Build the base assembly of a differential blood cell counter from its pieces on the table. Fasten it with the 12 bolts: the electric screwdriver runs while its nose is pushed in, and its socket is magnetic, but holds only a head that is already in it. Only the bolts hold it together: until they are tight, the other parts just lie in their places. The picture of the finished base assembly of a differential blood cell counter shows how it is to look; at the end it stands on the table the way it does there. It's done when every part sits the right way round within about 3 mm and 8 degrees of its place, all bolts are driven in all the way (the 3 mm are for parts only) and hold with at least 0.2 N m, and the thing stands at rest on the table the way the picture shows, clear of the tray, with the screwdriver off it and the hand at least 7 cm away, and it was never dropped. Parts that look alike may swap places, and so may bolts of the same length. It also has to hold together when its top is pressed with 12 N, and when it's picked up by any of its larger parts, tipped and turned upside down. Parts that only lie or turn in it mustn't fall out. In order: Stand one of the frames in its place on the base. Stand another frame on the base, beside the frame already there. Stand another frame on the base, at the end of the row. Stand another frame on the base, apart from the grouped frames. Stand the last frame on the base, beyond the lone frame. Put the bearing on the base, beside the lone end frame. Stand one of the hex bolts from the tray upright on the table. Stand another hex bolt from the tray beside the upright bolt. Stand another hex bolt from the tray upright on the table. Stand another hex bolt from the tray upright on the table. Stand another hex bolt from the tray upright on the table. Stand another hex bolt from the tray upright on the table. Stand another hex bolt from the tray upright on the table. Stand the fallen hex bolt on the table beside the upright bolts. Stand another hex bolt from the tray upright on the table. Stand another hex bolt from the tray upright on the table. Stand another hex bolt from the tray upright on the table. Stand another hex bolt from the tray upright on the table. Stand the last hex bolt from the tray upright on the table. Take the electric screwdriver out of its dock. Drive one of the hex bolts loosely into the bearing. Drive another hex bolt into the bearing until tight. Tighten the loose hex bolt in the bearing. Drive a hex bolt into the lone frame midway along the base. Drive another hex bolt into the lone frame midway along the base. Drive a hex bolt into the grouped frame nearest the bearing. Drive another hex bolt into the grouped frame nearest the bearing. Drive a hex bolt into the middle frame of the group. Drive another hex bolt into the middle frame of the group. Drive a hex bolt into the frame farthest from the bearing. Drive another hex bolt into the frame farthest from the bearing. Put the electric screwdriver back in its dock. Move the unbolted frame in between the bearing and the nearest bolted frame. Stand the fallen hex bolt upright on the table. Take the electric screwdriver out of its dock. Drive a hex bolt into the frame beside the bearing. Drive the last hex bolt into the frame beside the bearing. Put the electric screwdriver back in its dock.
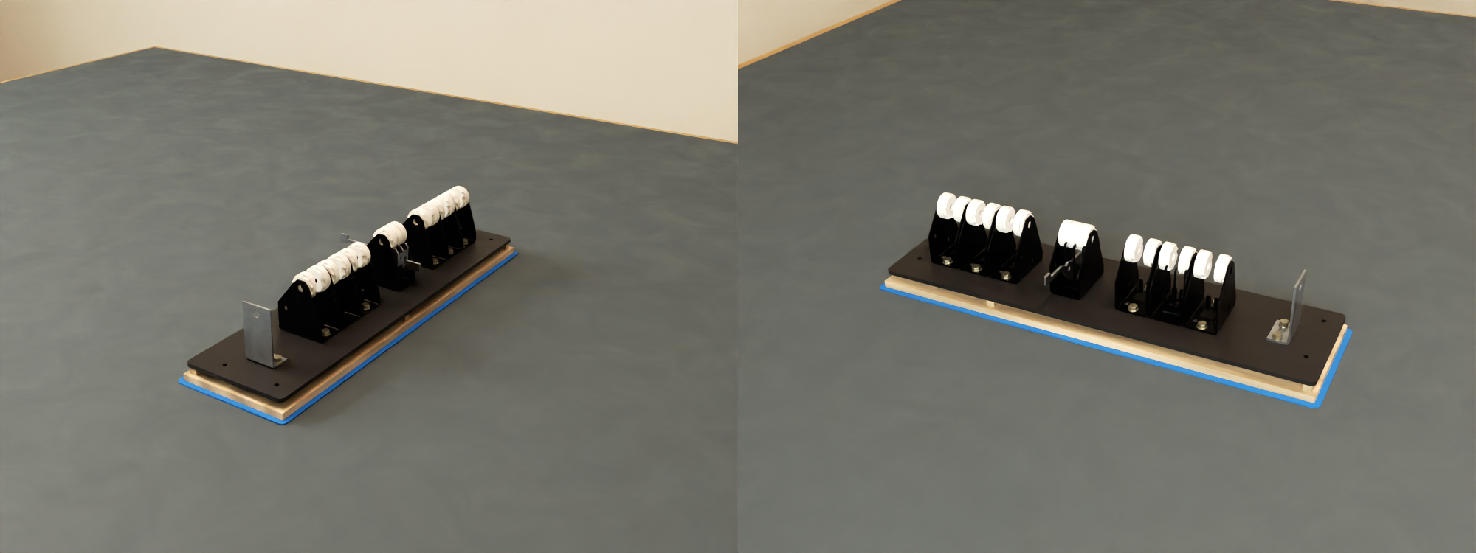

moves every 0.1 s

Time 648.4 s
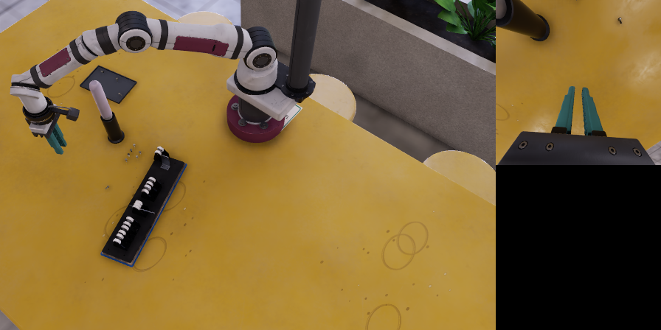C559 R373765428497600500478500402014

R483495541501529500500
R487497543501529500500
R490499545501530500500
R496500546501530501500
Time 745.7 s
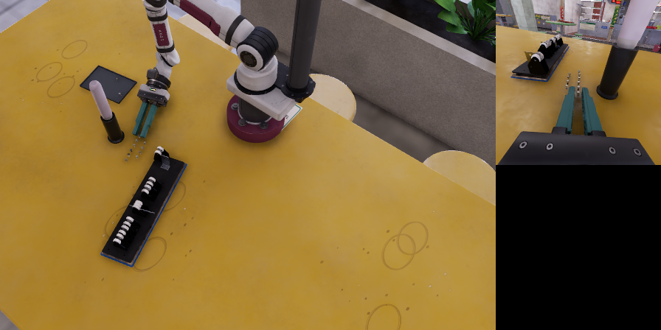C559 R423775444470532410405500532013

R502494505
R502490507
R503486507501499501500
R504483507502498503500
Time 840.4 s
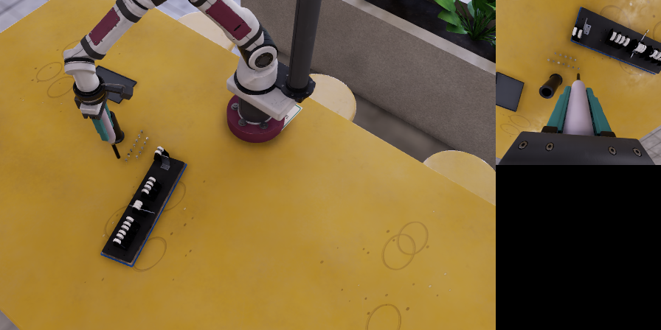C559 R412743424497600500488500401029

R514505499
R510503500
hold
hold
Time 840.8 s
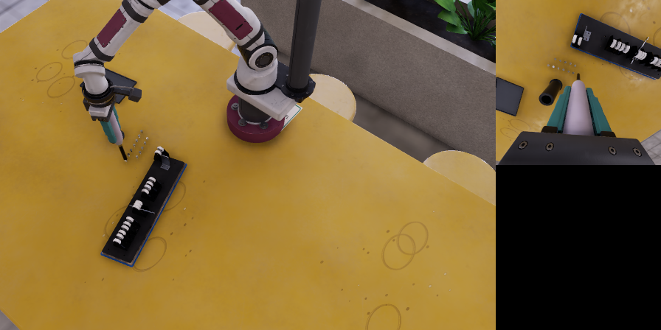C559 R416745424497600500488500401029

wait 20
R500500500
R500501500
R500502500
hold
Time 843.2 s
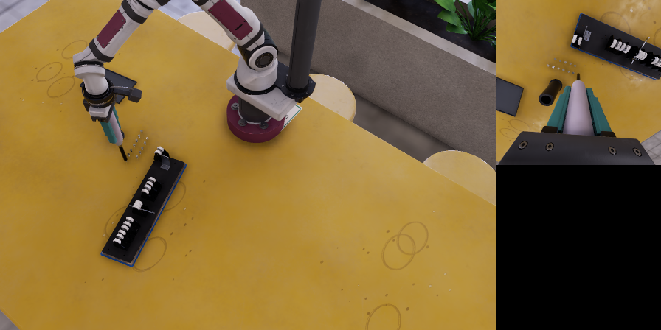C559 R416745424497600500488500401029

hold
hold
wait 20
R500500500500496500500
R500500500500486500500
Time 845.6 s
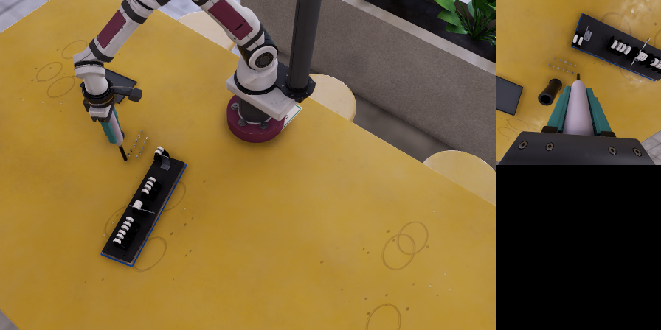C559 R416745424497600500492500400029

R500500500500475500500
R500500500500466500500
R500500500500463500500
R500500500500466500500
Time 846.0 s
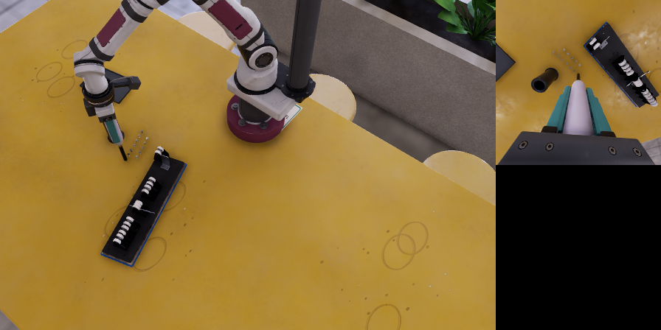C559 R416745424497600498538500408029

R500500500500474500500
R500500500500485500500
hold
hold
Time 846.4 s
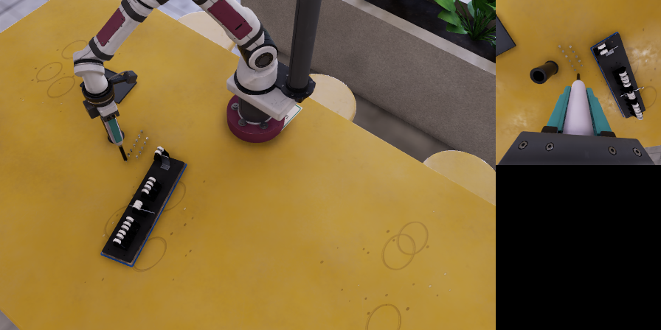C559 R416745424498600498555499416029

hold
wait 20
R500500500500503500500
R500500500500511500500
R500500500500521500500
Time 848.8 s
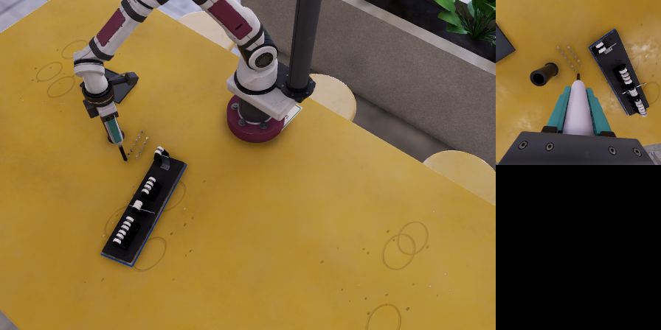C559 R416745424497600498546500411029

R500500500500531499500
R500500500500538499500
R500500500500540500500
R500499500500537501500
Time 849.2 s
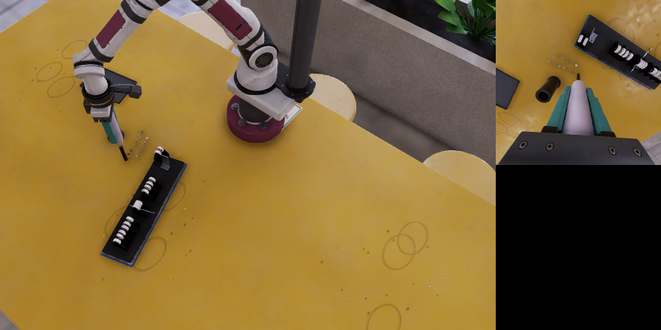C559 R416746424497600500495500400029

R500499500500530500500
R500499500500520500500
R500499499500509500500
hold
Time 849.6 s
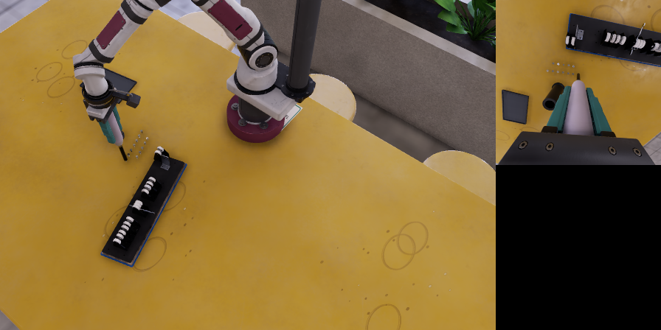C559 R416746424497600501471500404029

R500499500
R500499500500500500500
hold
R500499500
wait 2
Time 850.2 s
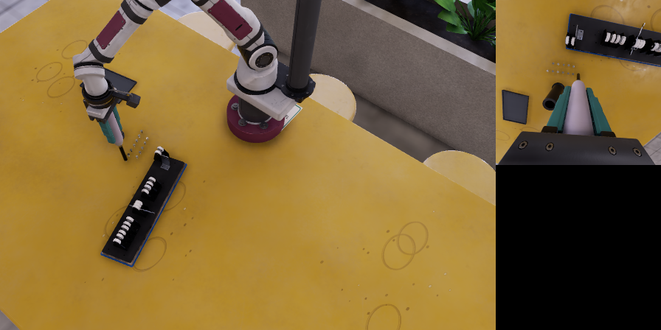C559 R416746424497600501471500404029

hold
hold
hold
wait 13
R500501500
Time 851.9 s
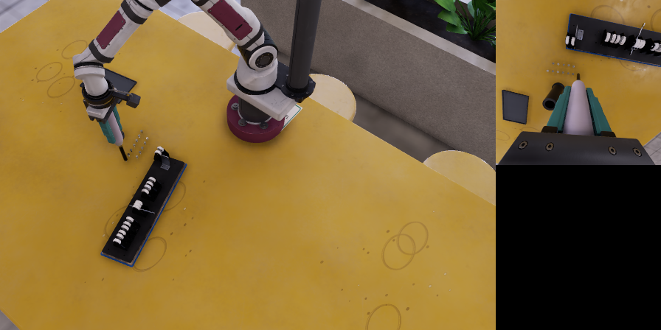C559 R416746424497600501471500404029

hold
hold
hold
hold
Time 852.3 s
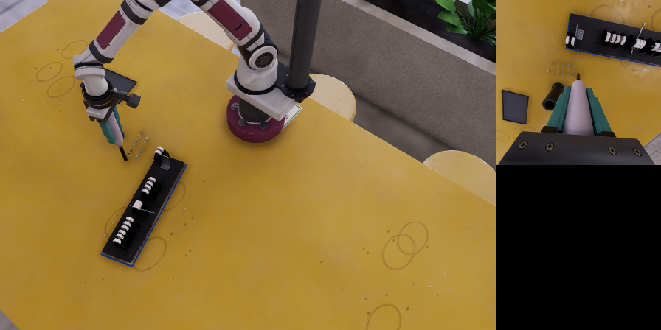C559 R416746424497600501471500404029

hold
hold
hold
hold
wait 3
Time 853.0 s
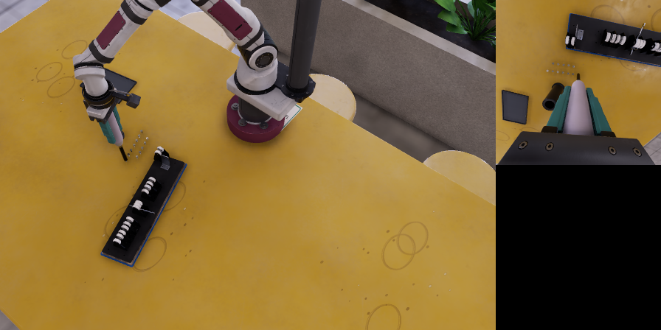C559 R416746424497600501471500404029

hold
hold
hold
hold
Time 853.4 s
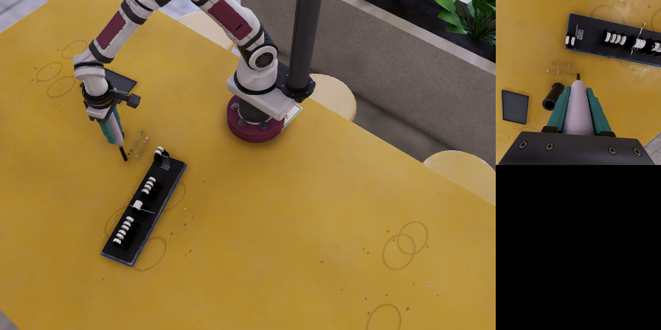C559 R416746424497600501471500404029

hold
hold
hold
hold
hold
